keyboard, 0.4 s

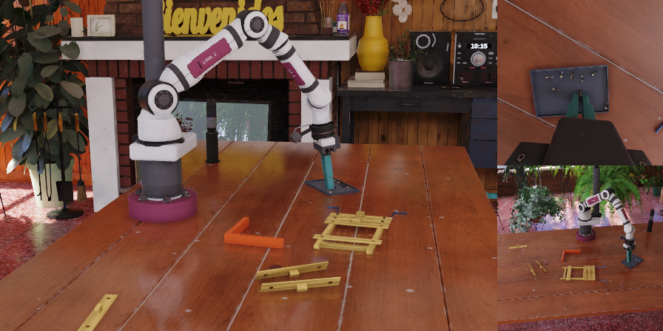R 217 498 1888, 14 99 3, 21 0 -98, 6. Camera 514, 0 23 97, 100 1 0

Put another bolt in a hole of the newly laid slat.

> r5 x3
